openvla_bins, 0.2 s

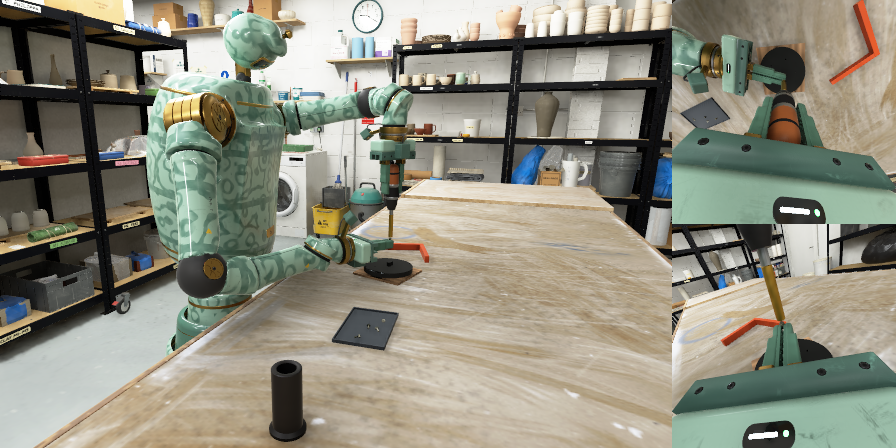R 132 51 1127, 84 -8 53, 53 19 -82, 2. L 140 -89 1101, -1 97 22, 82 -12 55, 32. Base. Camera 385, 0 -97 -23

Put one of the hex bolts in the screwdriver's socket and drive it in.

128 127 128 121 125 138 0 128 128 128 128 128 128 51 128 128 128
